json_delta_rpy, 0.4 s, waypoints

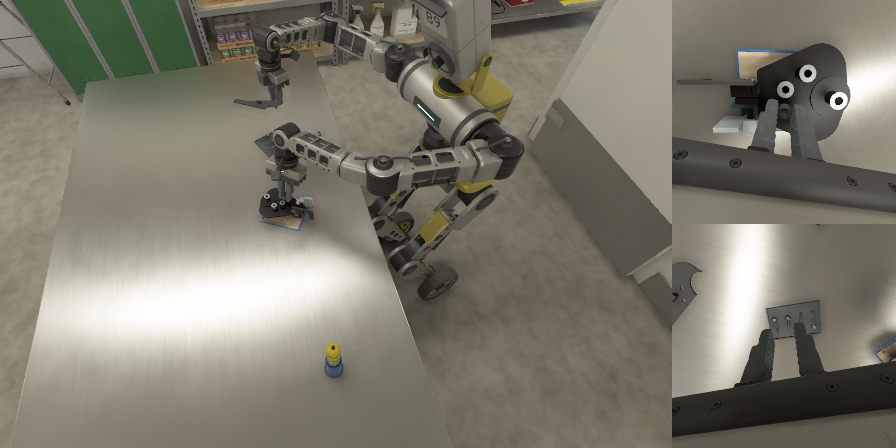R 400 -409 932, 0 0 -100, -25 97 0, 23. L 520 -95 833, 21 14 -97, 56 -83 0, 15. Base. Camera 715 603 1743, -26 -49 -83, -88 48 0

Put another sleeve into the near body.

{"right": {"position": {"x": 0.4, "y": 0.0, "z": -0.3}}, "left": {"position": {"x": 0.9, "y": -0.5, "z": -1.1}, "grip": 0.00}}
